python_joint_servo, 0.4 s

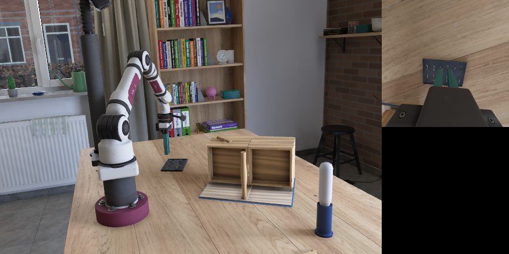R joints -60 45 89 -13 54 -111, 230 395 67, -1 0 -100, 42 91 0, 10. Camera -18 -1036 523, 24 94 -23, 96 -26 -6
arm.servo_j([-1.040, 0.784, 1.546, -0.235, 0.946, -1.932])
arm.gripper.move(0.010)

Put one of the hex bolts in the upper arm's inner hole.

arm.servo_j([-0.934, 0.890, 1.465, -0.088, 0.946, -2.142])
arm.gripper.move(0.018)
